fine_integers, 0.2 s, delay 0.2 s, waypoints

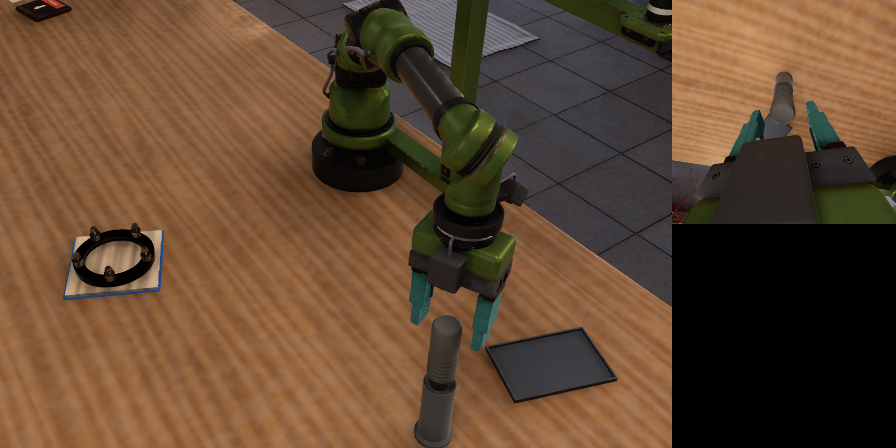R 254 523 191, 7 4 -100, 40 -92 -1, 62. Camera 685 932 802, -44 -64 -63, -83 56 0
25439,52327,19070,-30519,-6393,-1130,6195

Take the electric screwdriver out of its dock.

26283,52790,13310,-30648,-6418,-358,4995
